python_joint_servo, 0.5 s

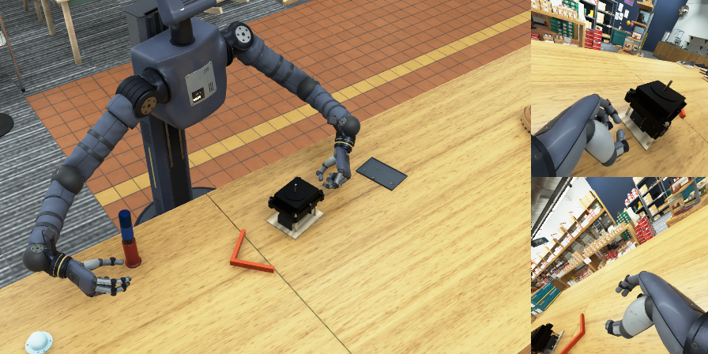R joints -11 60 40 58 127 -75 -2, 434 -629 147, 43 86 -27, 90 -44 2, 54, tips 16 13 125, 23 82 126, 6 82 125, -10 40 64, -21 39 59. L joints 43 31 -41 83 91 -55 15, 582 54 60, -31 -73 -61, -92 40 0, 4, tips 18 -33 107, 18 -61 108, 6 -43 74, -10 -40 66, -21 -39 60. Torso joints 583. Base. Camera 1391 -1172 1415, -48 56 -67, 76 64 -1
right.servo_j([-0.185, 1.046, 0.704, 1.015, 2.212, -1.304, -0.031])
right.gripper.move(0.054)
right.move_thumb(0.016, 0.013, 0.125)
right.move_index(0.023, 0.082, 0.126)
right.move_middle(0.006, 0.082, 0.125)
right.move_ring(-0.010, 0.040, 0.064)
right.move_little(-0.021, 0.039, 0.059)
left.servo_j([0.747, 0.548, -0.708, 1.452, 1.585, -0.968, 0.267])
left.gripper.move(0.004)
left.move_thumb(0.018, -0.033, 0.107)
left.move_index(0.018, -0.061, 0.108)
left.move_middle(0.006, -0.043, 0.074)
left.move_ring(-0.010, -0.040, 0.066)
left.move_little(-0.021, -0.039, 0.060)
torso.move(0.583)
base.move(0.000, 0.000, 0.000)

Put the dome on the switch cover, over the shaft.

right.servo_j([-0.142, 1.263, 0.536, 0.847, 2.078, -1.225, -0.068])
right.gripper.move(0.068)
right.move_thumb(0.015, 0.005, 0.125)
right.move_index(0.024, 0.089, 0.125)
right.move_middle(0.006, 0.089, 0.125)
right.move_ring(-0.010, 0.040, 0.066)
right.move_little(-0.021, 0.039, 0.060)
left.servo_j([0.750, 0.550, -0.708, 1.457, 1.585, -0.970, 0.273])
left.gripper.move(0.003)
left.move_index(0.018, -0.060, 0.108)
left.move_ring(-0.010, -0.040, 0.065)
left.move_little(-0.021, -0.039, 0.059)
torso.move(0.580)
